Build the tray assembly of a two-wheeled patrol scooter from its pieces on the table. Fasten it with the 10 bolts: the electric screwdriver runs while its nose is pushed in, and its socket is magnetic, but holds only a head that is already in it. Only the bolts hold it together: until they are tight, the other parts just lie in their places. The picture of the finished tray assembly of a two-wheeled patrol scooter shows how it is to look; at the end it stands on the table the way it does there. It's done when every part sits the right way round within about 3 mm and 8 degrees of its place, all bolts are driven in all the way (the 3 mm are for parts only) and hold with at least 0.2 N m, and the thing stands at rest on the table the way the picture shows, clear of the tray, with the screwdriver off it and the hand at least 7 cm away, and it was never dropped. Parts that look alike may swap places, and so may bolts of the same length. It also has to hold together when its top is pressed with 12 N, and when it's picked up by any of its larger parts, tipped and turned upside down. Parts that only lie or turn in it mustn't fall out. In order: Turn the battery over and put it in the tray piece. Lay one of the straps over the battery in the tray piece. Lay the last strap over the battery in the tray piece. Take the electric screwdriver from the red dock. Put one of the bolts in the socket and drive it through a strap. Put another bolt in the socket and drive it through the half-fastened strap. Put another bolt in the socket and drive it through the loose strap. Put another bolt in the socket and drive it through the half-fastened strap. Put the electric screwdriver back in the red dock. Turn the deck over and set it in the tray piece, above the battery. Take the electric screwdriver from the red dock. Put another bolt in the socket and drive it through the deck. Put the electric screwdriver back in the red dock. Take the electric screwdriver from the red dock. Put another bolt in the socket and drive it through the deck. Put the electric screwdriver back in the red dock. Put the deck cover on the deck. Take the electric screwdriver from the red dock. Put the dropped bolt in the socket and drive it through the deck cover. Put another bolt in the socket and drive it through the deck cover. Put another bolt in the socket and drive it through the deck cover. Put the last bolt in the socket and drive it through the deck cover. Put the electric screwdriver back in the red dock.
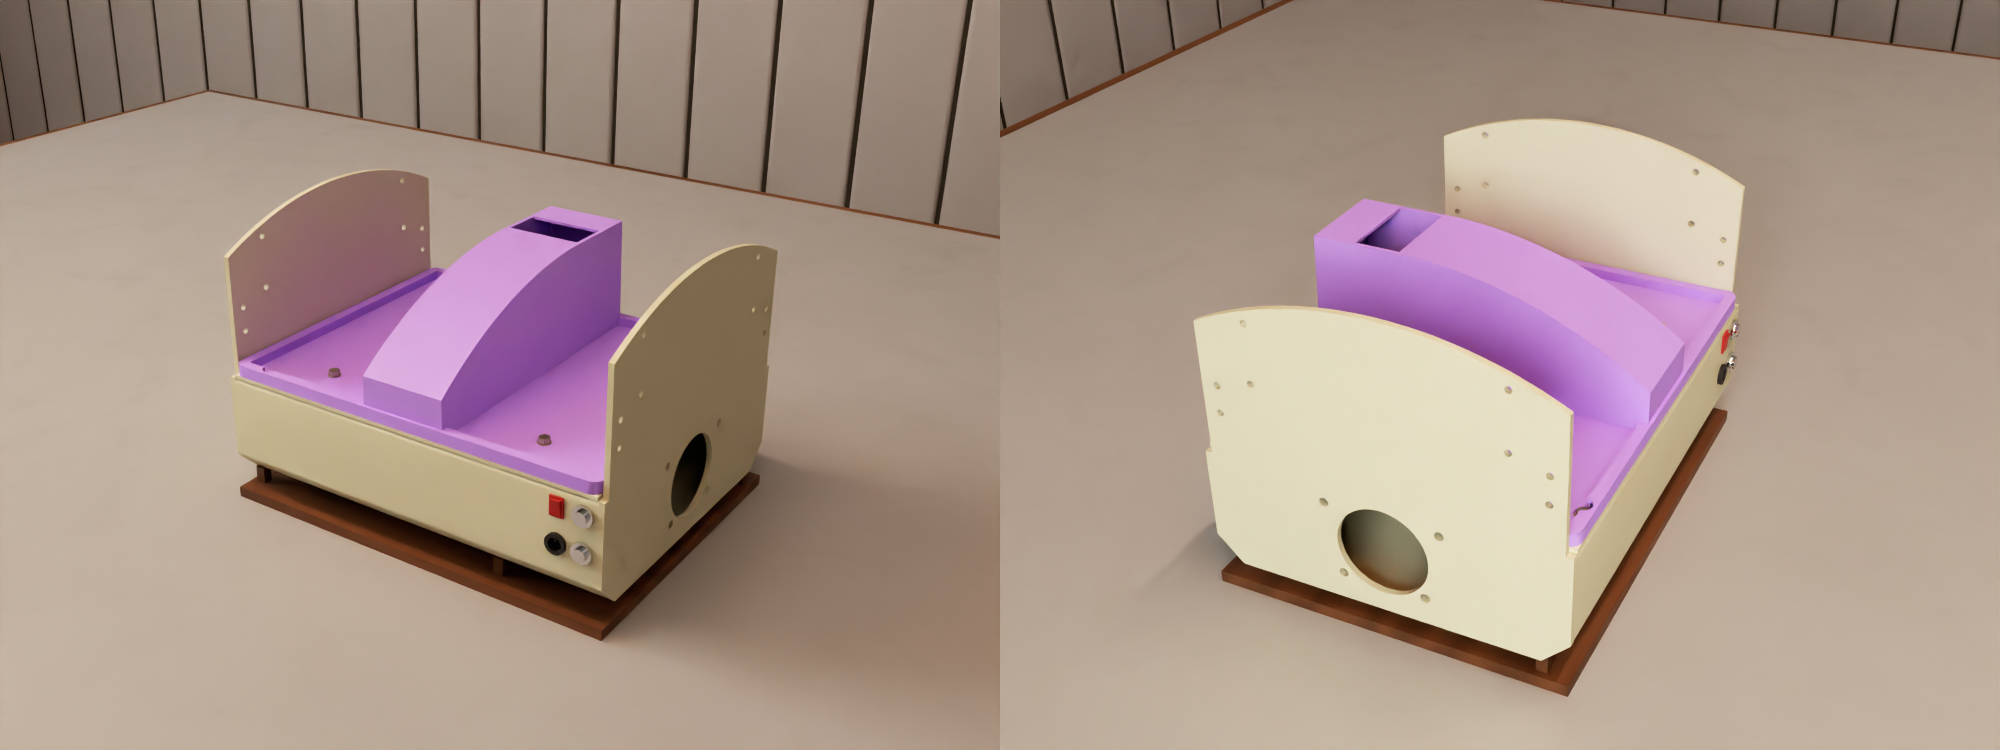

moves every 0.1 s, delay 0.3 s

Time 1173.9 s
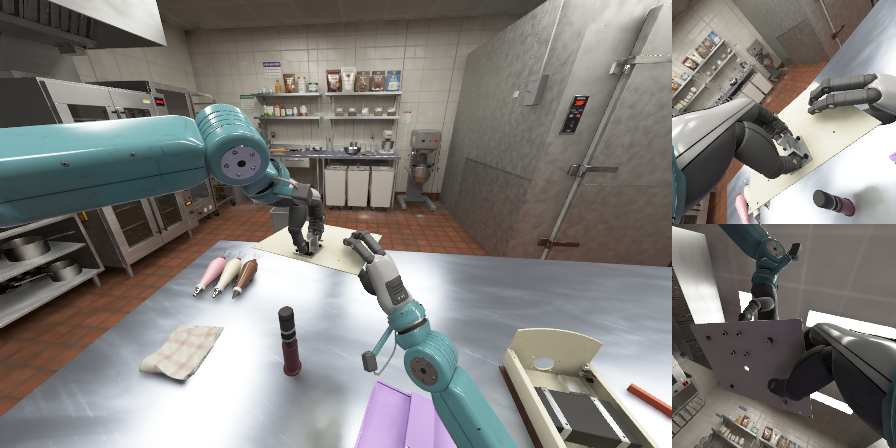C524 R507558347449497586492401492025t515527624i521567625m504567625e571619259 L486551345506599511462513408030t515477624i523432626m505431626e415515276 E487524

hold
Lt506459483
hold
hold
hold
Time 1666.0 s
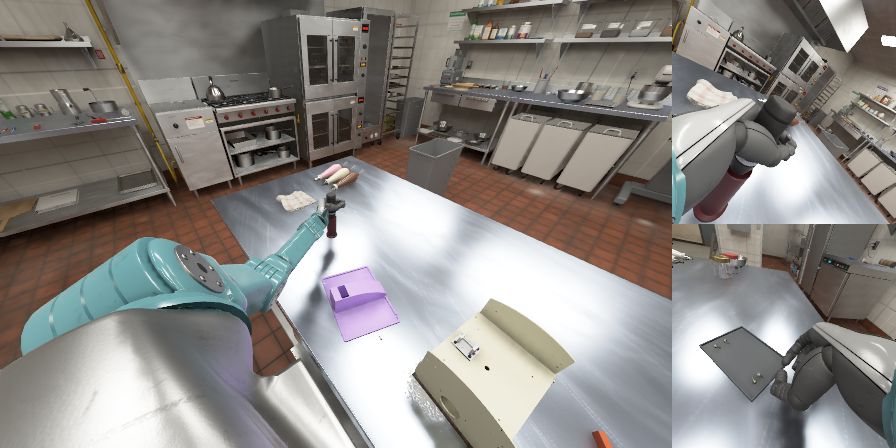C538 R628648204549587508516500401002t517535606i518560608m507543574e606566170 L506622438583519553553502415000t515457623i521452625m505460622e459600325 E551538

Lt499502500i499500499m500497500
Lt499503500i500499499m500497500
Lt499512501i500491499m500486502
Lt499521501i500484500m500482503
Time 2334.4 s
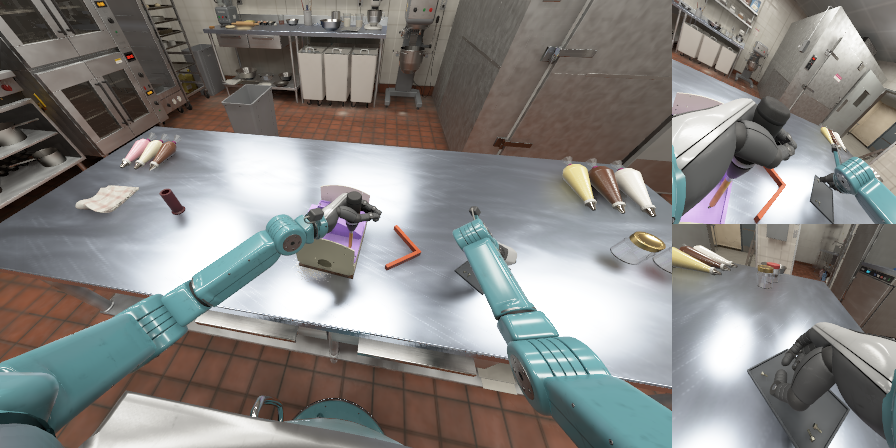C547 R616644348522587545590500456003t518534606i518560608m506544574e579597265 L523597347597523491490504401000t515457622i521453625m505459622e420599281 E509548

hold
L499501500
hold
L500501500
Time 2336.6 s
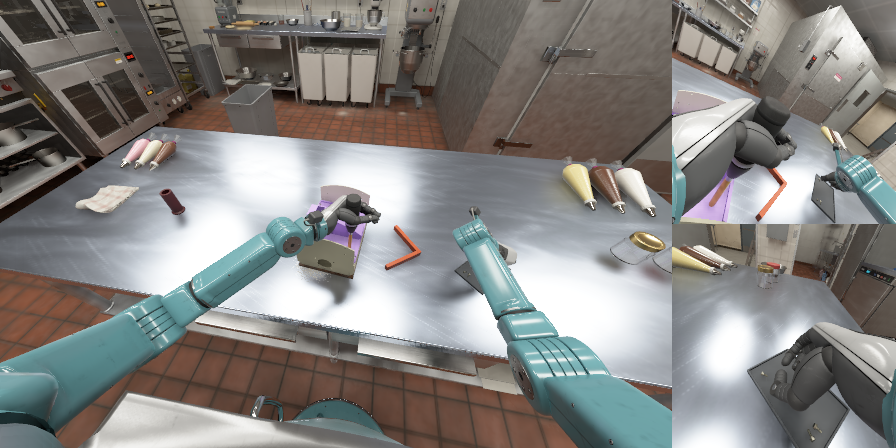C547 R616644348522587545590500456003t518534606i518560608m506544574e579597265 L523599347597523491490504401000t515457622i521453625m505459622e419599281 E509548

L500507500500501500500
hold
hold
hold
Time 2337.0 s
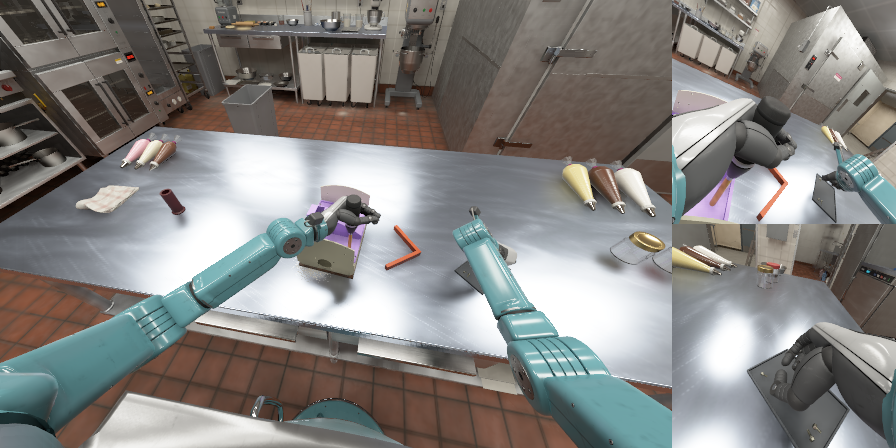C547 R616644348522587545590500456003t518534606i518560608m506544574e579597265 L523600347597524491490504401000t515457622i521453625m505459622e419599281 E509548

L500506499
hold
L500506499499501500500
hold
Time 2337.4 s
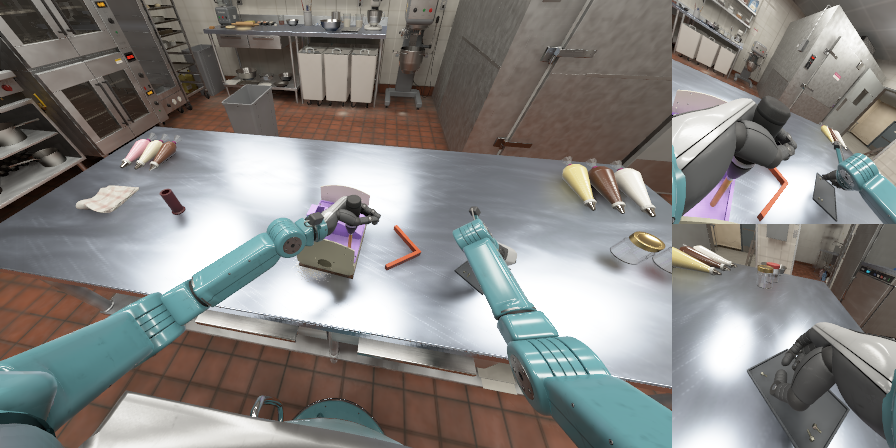C547 R616644348522587545590500456003t518534606i518560608m506544574e579597265 L523600347597524490489505401000t515457622i521453625m505459622e419599282 E509548

hold
hold
L500506499
hold
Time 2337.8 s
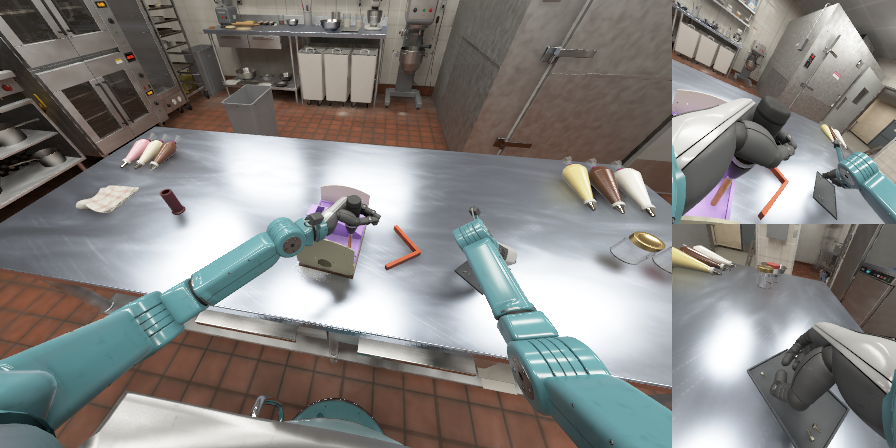C547 R616644348522587545590500456003t518534606i518560608m506544574e579597265 L523600347596525490488504401000t515457622i521453625m505459622e418598282 E509548

L500506500499501499500
L500506500
L499506499
hold
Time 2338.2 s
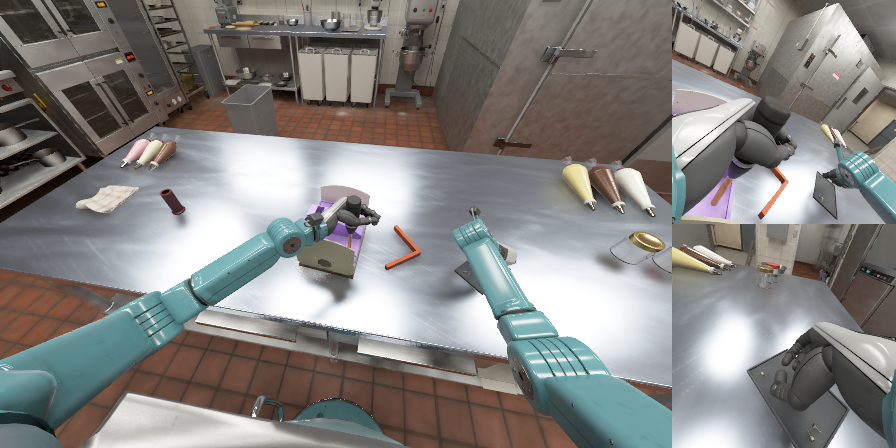C547 R616644348522587545590500456003t518534606i518560608m506544574e579597265 L523600347596525490488504401000t515457622i521453625m505459622e418598282 E509548

L500506499
hold
L500506499499501499500
hold
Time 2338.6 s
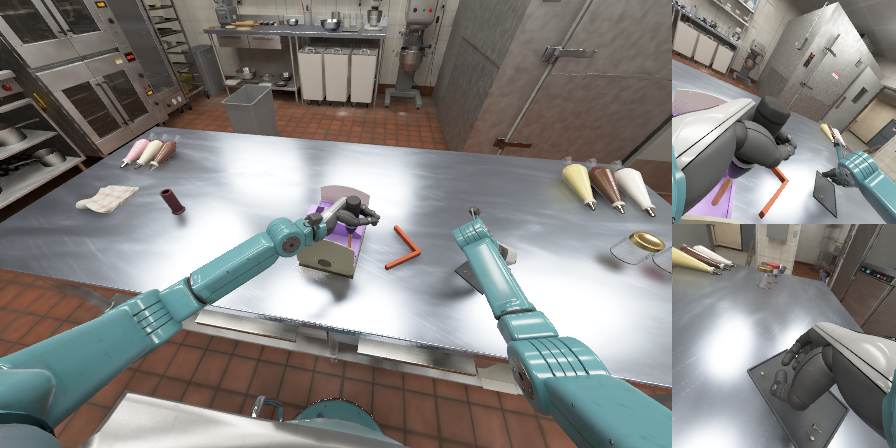C547 R616644348522587545590500456003t518534606i518560608m506544574e579597265 L523601347596525489487504401000t515457622i521453625m505459622e418598283 E509548

hold
hold
hold
hold
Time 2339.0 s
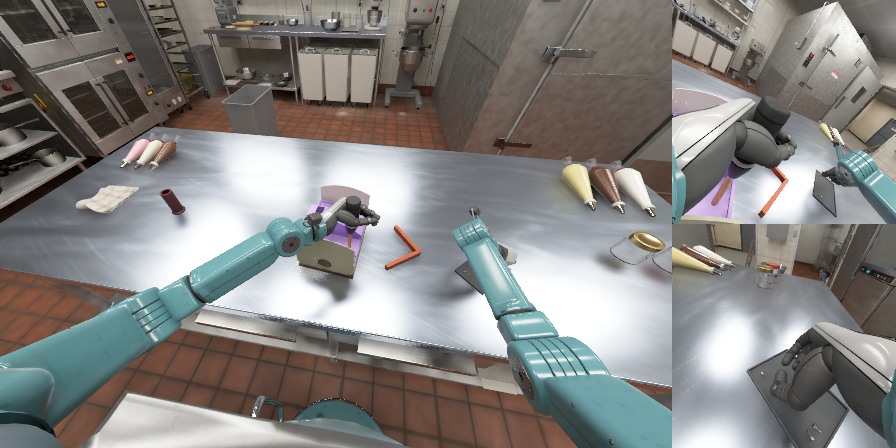C547 R616644348522587545590500456003t518534606i518560608m506544574e579597265 L523601347596524488487504401000t515457622i521453625m505459622e417597284 E509548

L500506499500501499500
hold
hold
L501506499
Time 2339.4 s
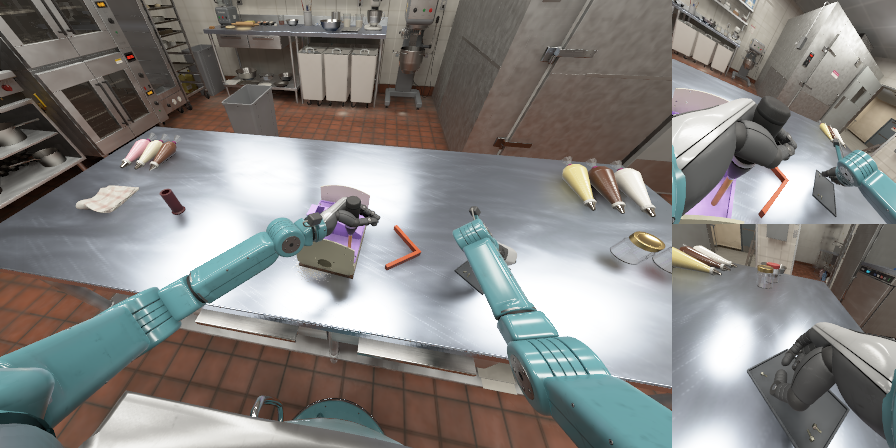C547 R616644348522587545590500456003t518534606i518560608m506544574e579597265 L523601347596524488487504401000t515457622i521453625m505459622e417597284 E509548

hold
L500500500500500501500
hold
hold
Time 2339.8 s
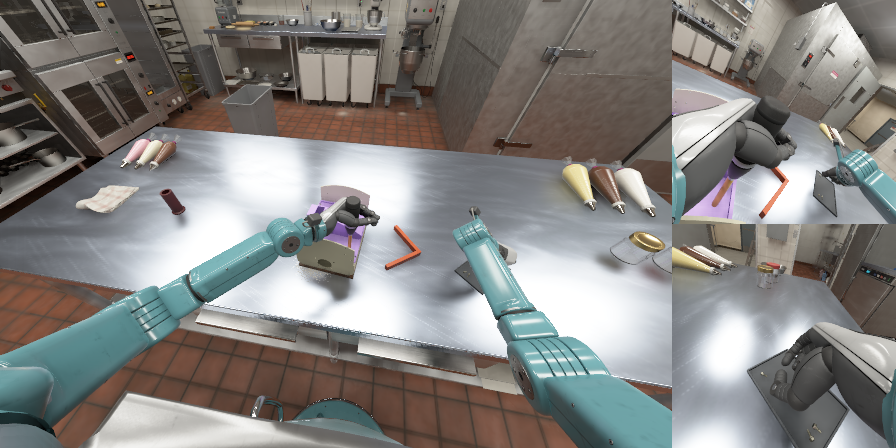C547 R616644348522587545590500456003t518534606i518560608m506544574e579597265 L523601347596524488486505401000t515457622i521453625m505459622e417597284 E509548

hold
hold
hold
hold
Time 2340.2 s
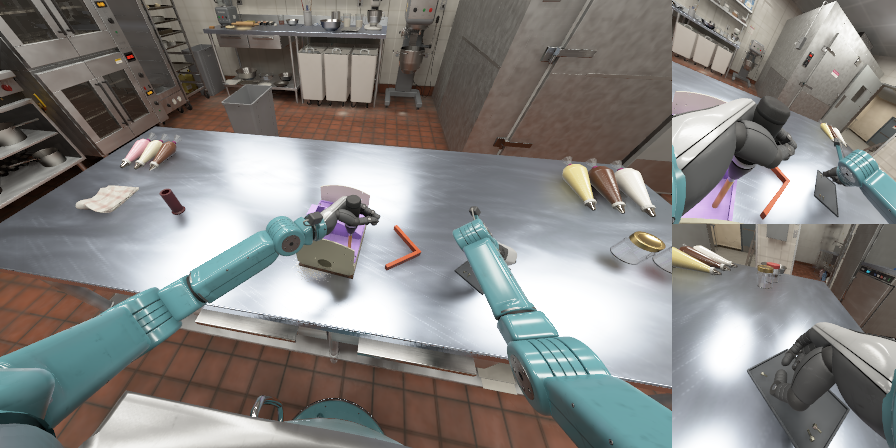C547 R616644348522587545590500456003t518534606i518560608m506544574e579597265 L523600347596526488487505401000t515457622i521453625m505459622e417597284 E509548

L500500500
L500495501
L501489502
L502482503
L501484502
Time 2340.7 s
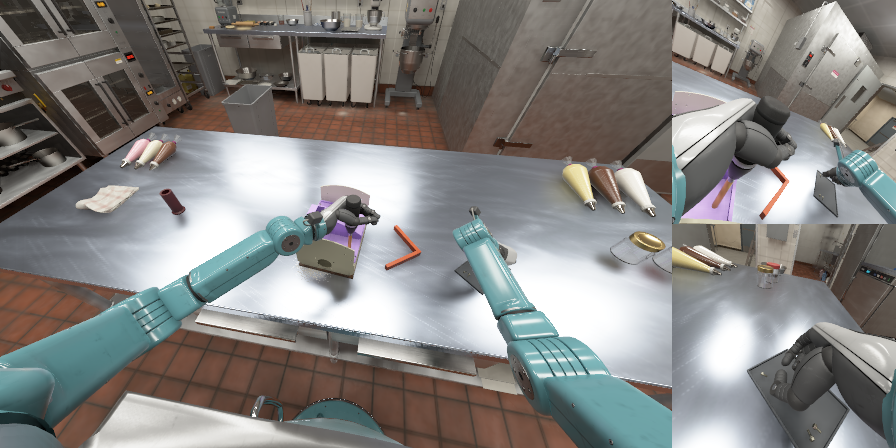C547 R616644348522587545590500456003t518534606i518560608m506544574e579597265 L523600347596526488487505401000t515457622i521453625m505459622e417597284 E509548

L501491501500501500500
hold
hold
hold
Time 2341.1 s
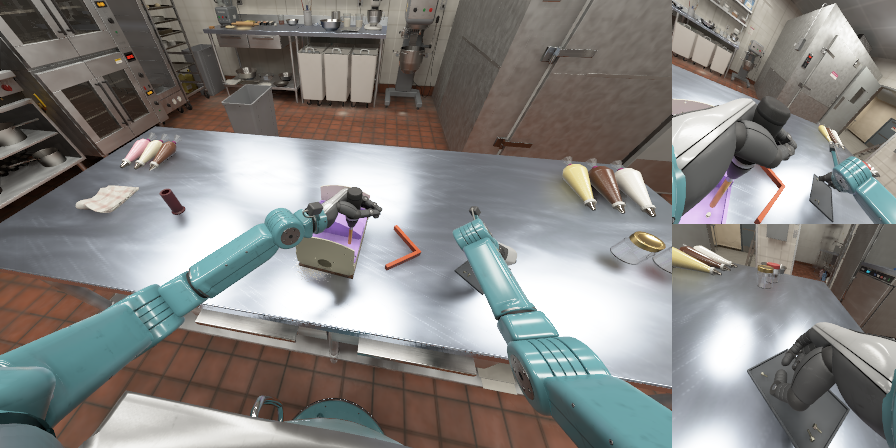C547 R616644348522587545590500456003t518534606i518560608m506544574e579597265 L524594348596525488486505401000t515457622i521453625m505459622e418597285 E509548

hold
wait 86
L500496500
L500485500
L500472500
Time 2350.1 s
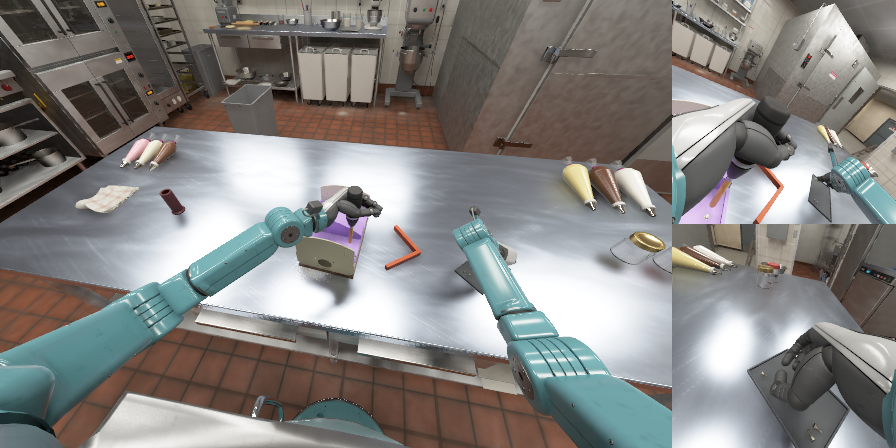C547 R616644348522587545590500456003t518534606i518560608m506544574e579597265 L524594348596524487486505401000t515457622i521453624m505459622e418596285 E509548

L500462500
L500458500
L500464500
L500475500
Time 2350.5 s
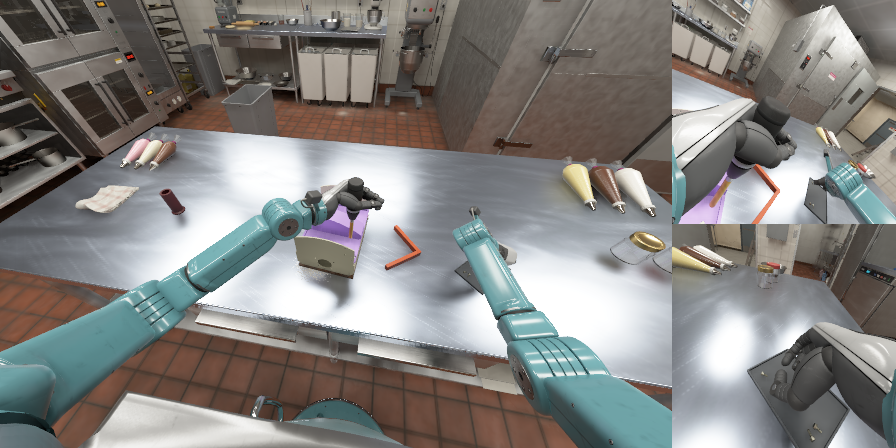C547 R616644348522587545590500456003t518534606i518560608m506544574e579597265 L524586348596524487486505401000t515457622i521453624m505459622e418595286 E509548

L500487500
hold
hold
hold
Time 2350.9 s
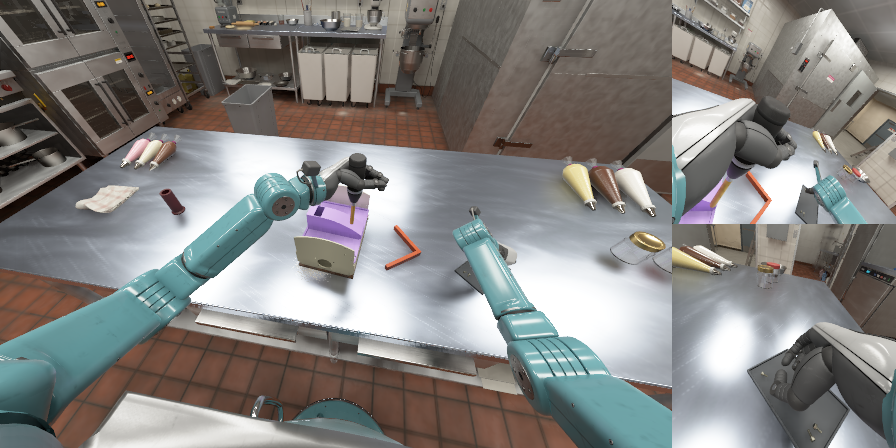C547 R616644348522587545590500456003t518534606i518560608m506544574e579597265 L524573348596524487486505401000t515457622i521453624m505459622e420593290 E509548

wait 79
Lt513469482
hold
hold
hold
R501501501498500501500
R502502503495500502500
R502502506493500503500
R503502506492500504500
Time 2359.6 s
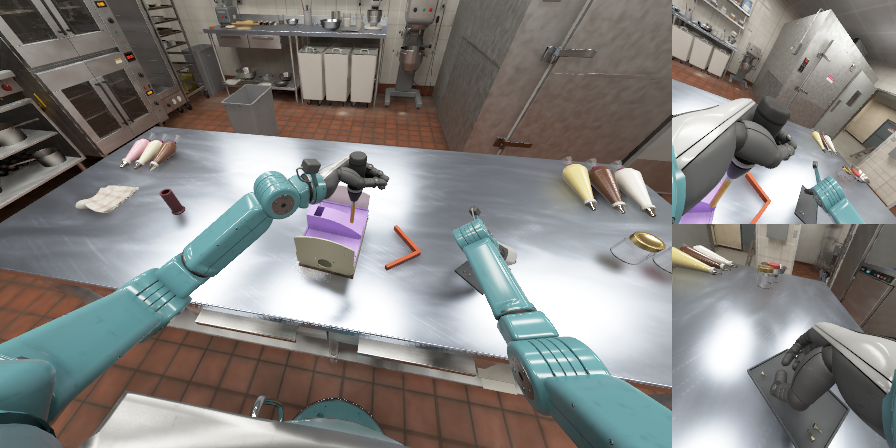C547 R616644348522587545590500456003t518534606i518560608m506544574e579597265 L524573348596524487486505401000t515457622i521453624m505459622e420593290 E509548

R503502507492501504500
R503503507492501504500
R503503507492500505500
R503502506492500504500
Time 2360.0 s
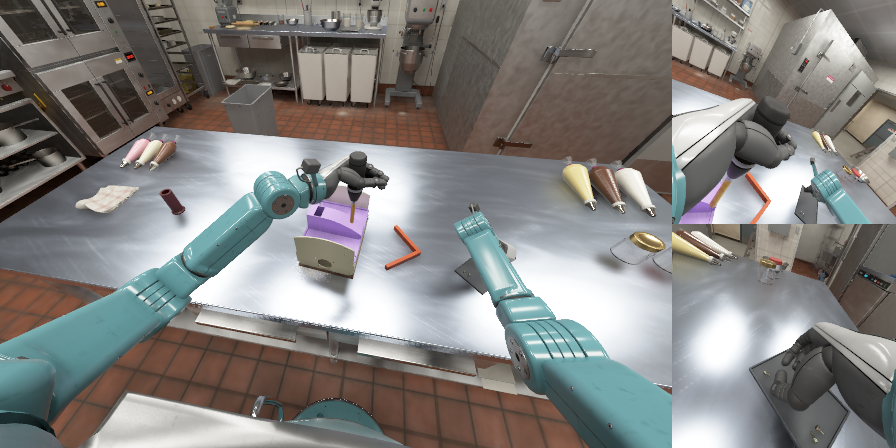C547 R617645349518591536590500456003t518534606i518560608m506544574e578592271 L524573348596524487486505401000t515457622i521453624m505459622e420593290 E509548

R501500503494500503500
hold
hold
hold
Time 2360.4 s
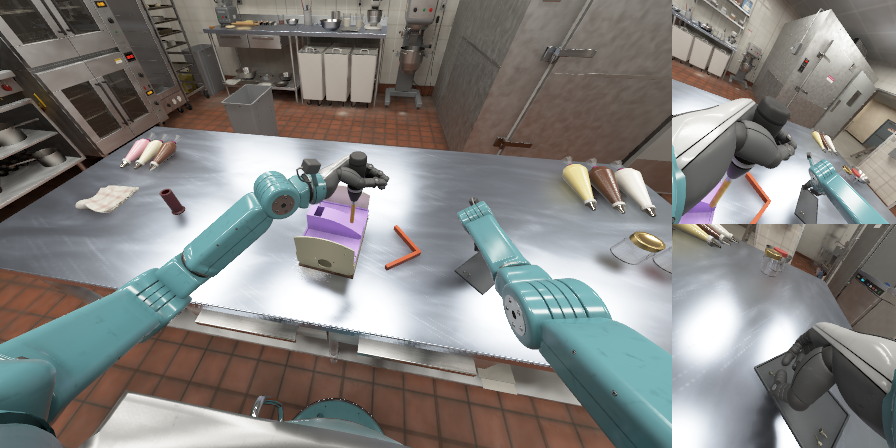C547 R618647352512596525589500455003t518534606i518560608m506544574e575579283 L524573348596524487486505401000t515457622i521453624m505459622e420593290 E509548

hold
hold
hold
hold
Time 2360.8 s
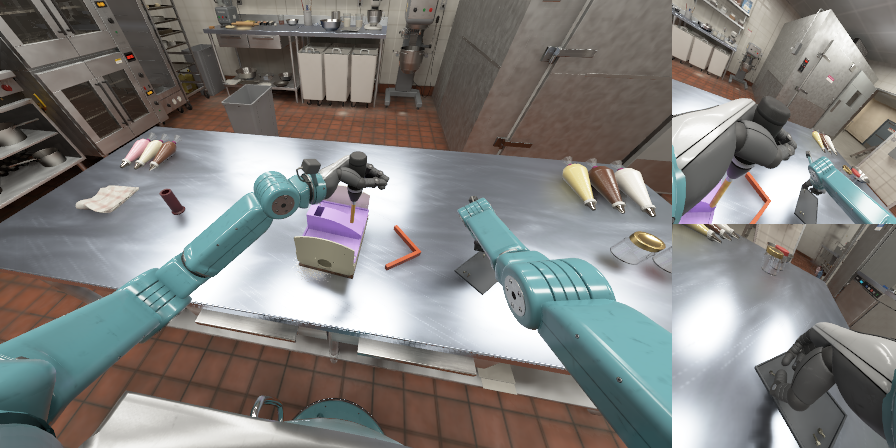C547 R618647352511597523589500455003t518534606i518560608m506544574e575575285 L524573348596524487486505401000t515457622i521453624m505459622e420593290 E509548

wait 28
Li496533477
R500493500 L500496500
R499483500 L501491500
R499472500 L501490500
R500459499 L500494500
R501450498
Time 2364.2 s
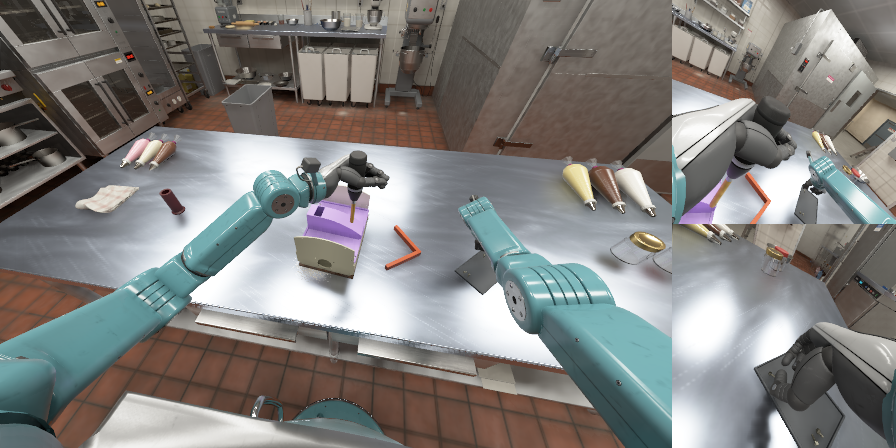C547 R618646352511597523589500455003t518534606i518560608m506544574e575577284 L524572348596524487486505401000t515457622i521453624m505459622e421592290 E509548

R502448498
R502449499
R501449502
R500453503
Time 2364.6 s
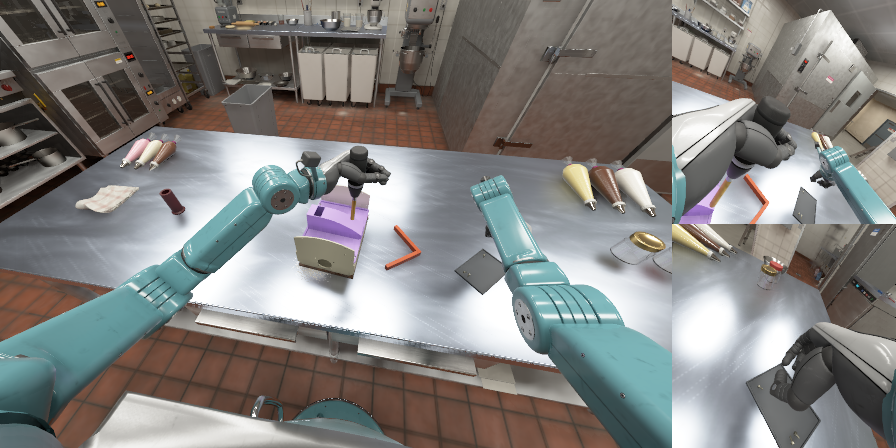C547 R618626351511597523589500455003t518534606i518560608m506544574e579582279 L524570348596524487486505401000t515457622i521453624m505459622e421592291 E509548

R499463502
R499476500
R500489500
hold
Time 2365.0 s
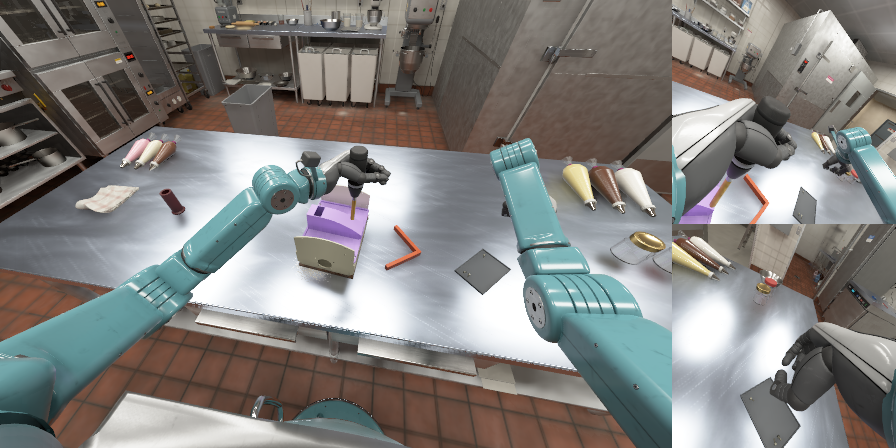C547 R618606352511597523589500455003t518534606i518560608m506544574e582578281 L524570348596524487486505401000t515457622i521453624m505459622e421592291 E509548

hold
hold
hold
hold
B500499500
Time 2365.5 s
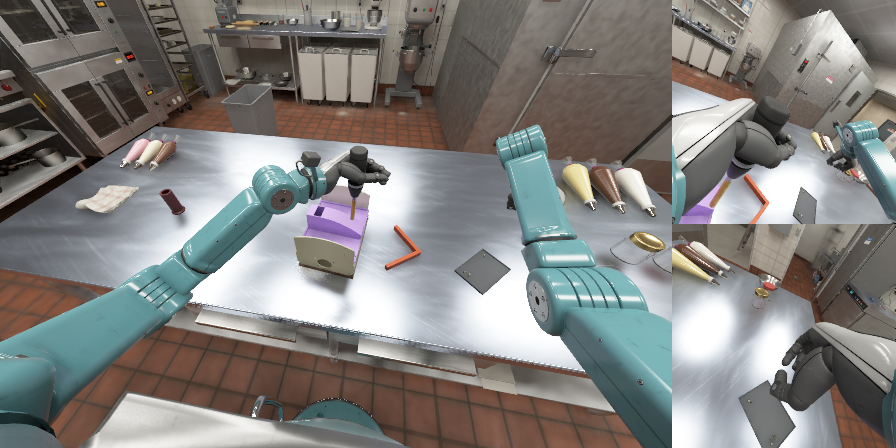C547 R618602352511597523589500455003t518534606i518560608m506544574e582575283 L524570348596524487486505401000t515457622i521453624m505459622e421592291 E509548

B500490500
B501476500
B501464499
B501462499
B501470499
B500486500
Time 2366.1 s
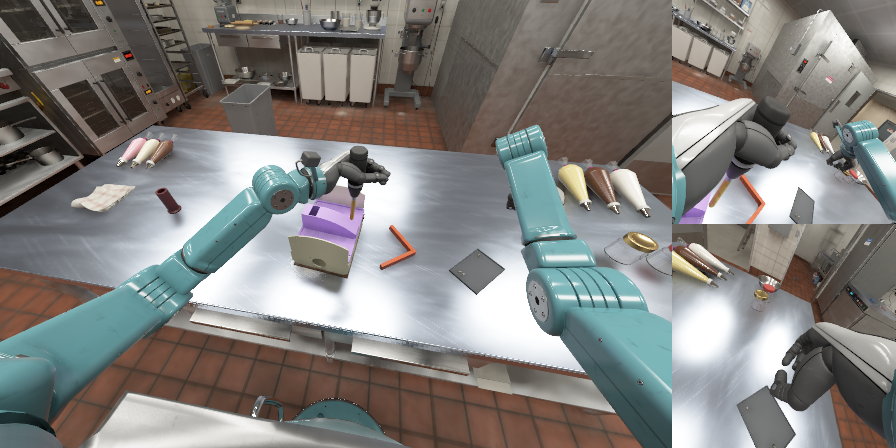C547 R619601352512597523589500455003t518534606i518560608m506544574e583575282 L524570348596524487486505401000t515457622i521453624m505459622e422592291 E509548

hold
hold
hold
hold
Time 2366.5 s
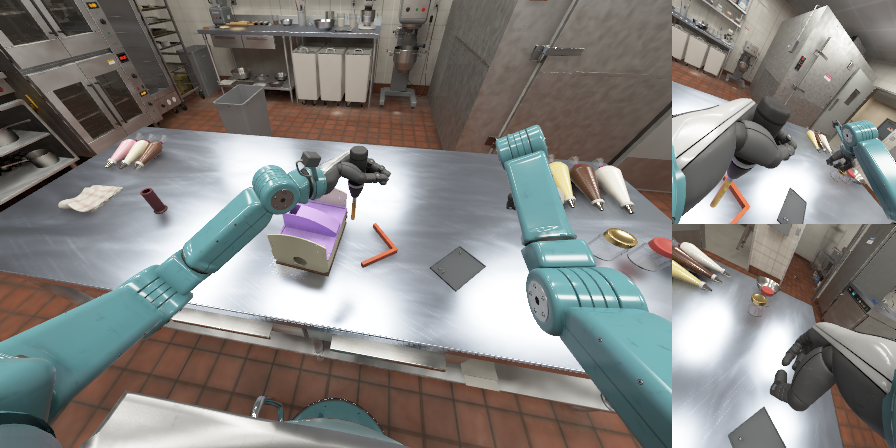C547 R618602352511597523589501455003t518534606i518560608m506544574e582575283 L524570348596524487486505401000t515457622i521453624m505459622e420592291 E509548

hold
hold
hold
R500500500
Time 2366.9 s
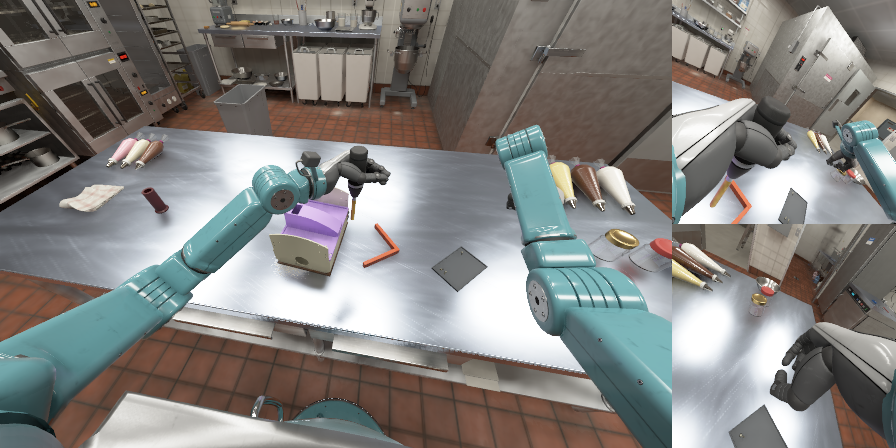C547 R618602352511597523589500455003t518534606i518560608m506544574e582575283 L524570348596524487486505401000t515457622i521453624m505459622e421592291 E509548

hold
hold
hold
hold
E490500
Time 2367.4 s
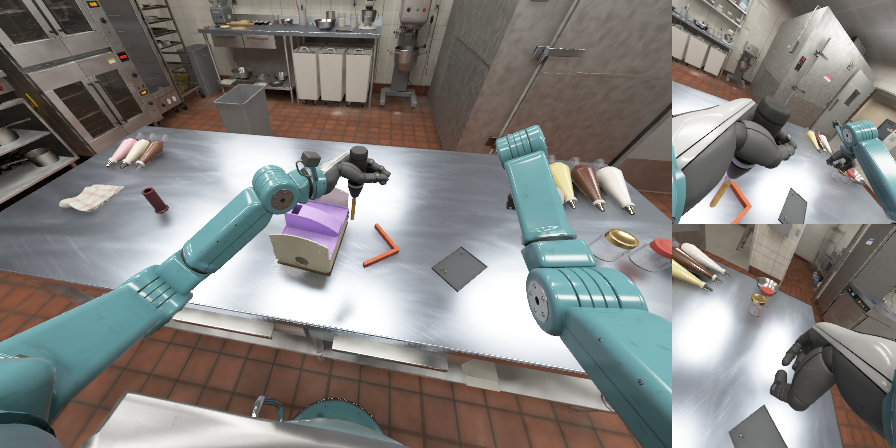C547 R618602352511597523589500455003t518534606i518560608m506544574e582575283 L524570348596524487486505401000t515457622i521453624m505459622e421592291 E509548

E465501
E432502
E402503
E386504
E389504
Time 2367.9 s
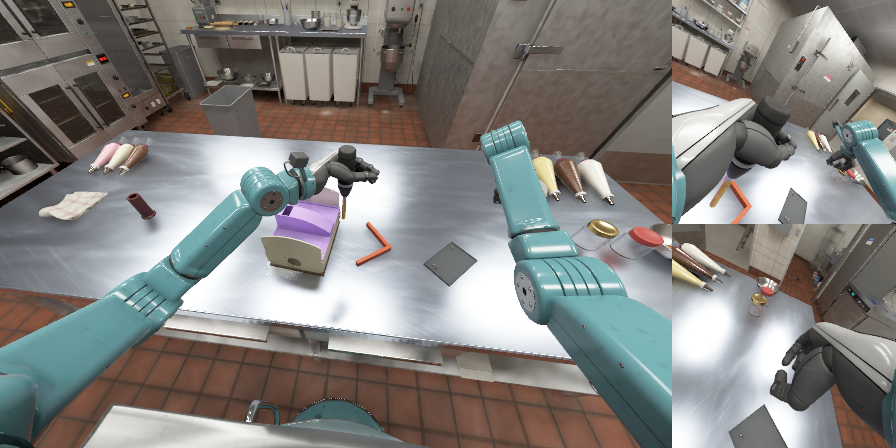C547 R612602358510597523591500459003t518534606i518560608m506544574e580575286 L518570349597524492490505401000t515457622i521453624m505459622e418592287 E506548

E410503
E444502
hold
hold
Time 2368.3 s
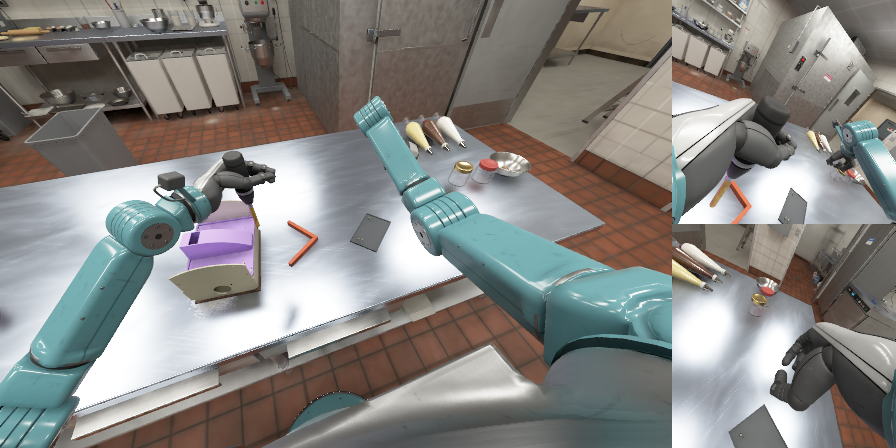C548 R537601397498597525600500508003t518534606i518560608m506544574e543575319 L459569344589524540540505408000t515457622i521453624m505459622e401591242 E477549

hold
hold
hold
hold
